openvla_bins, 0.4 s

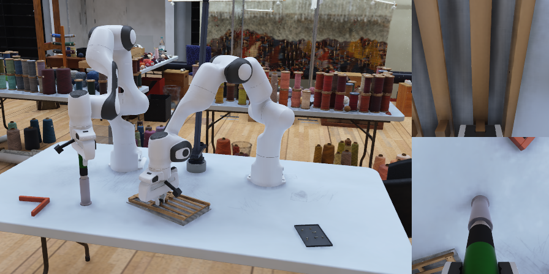R -499 97 1734, -2 95 30, -54 -26 80, 32. L -186 261 1728, -2 95 30, -61 22 -76, 7. Camera 808, 2 -95 -30

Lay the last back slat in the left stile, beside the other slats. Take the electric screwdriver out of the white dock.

128 117 125 128 128 128 1 128 128 128 128 128 128 66
